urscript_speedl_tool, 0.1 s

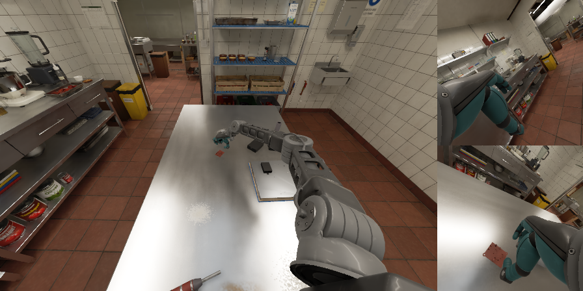R 16 676 727, -1 100 0, -86 -1 51, 30, tips 16 16 107, 16 78 107, 6 44 75, -10 40 66. L -470 390 -136, -35 87 35, 62 50 -61, 82, tips 15 2 124, 24 -95 125, 7 -95 125, -10 -40 66. Base. Head -66 42. Camera 1495, 0 68 74, 100 0 0

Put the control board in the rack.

speedl(in_tool([-0.005, -0.004, 0.065, 0.00, 0.00, 0.00]), a=5) # right
rq_move(175) # right
set_thumb([0.000, 0.000, 0.000]) # right
set_index([0.000, 0.000, 0.000]) # right
set_middle([0.000, 0.000, 0.000]) # right
set_ring([0.000, 0.000, 0.000]) # right
speedl(in_tool([0.000, 0.000, 0.000, 0.00, 0.00, 0.00]), a=5) # left
rq_move(37) # left
set_thumb([0.000, 0.000, 0.000]) # left
set_index([0.000, 0.000, 0.000]) # left
set_middle([0.000, 0.000, 0.000]) # left
set_ring([0.000, 0.000, 0.000]) # left
set_base([0.000, 0.000, 0.00])
set_head([0.00, 0.00])
